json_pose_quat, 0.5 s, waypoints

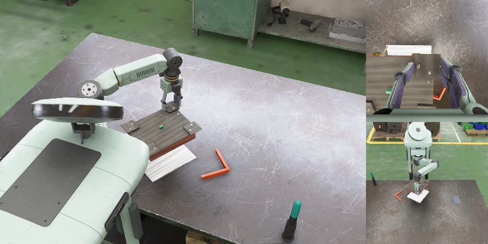R 755 6 207, -4 5 -100, 85 -52 -6, 58. Base. Camera -530 -610 1448, 67 29 -69, 39 -92 -1
{"arm": {"position": [0.755, 0.006, 0.207], "rotation": [0.029, -0.873, -0.487, 0.005], "gripper": 0.058}, "base": [0.000, 0.000, 0.000]}

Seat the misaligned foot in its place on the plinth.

{"arm": {"position": [0.755, 0.006, 0.208], "rotation": [0.029, -0.873, -0.488, 0.005], "gripper": 0.045}}
